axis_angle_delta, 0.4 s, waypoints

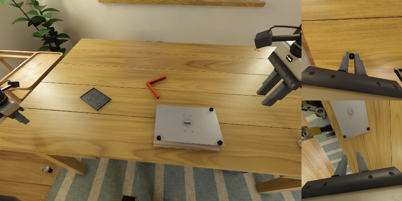R 370 -269 287, 0 0 -100, 100 -8 0, 27. L 356 580 58, 0 1 -100, -26 -97 -1, 16. Base. Head 5 50. Camera 117 8 538, 64 6 -77, 10 -100 0

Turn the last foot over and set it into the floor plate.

right position: 0.0 0.0 0.0
left position: -8.3 -13.4 3.5; rotation: 0.02 0.99 -0.17 0.1; gripper: 0.0
base: 0.0 0.0 0.0
